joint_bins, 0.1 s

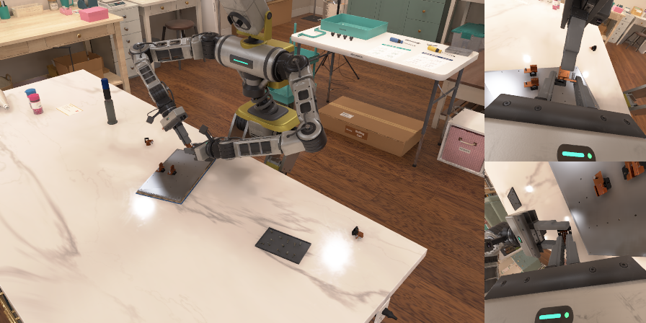R joints 82 48 -100 115 -79 41 53, 378 -35 891, -1 67 -75, 6 -74 -67, 6. L joints 60 46 -92 106 -42 25 -83, 376 -13 869, 0 -94 -35, -100 0 0, 35. Torso joints 387. Base. Camera 1246 1035 1683, -62 -56 -54, -67 74 0

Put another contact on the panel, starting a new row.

128 128 128 128 128 128 128 14 128 128 128 128 128 128 128 123 128 128 128 128
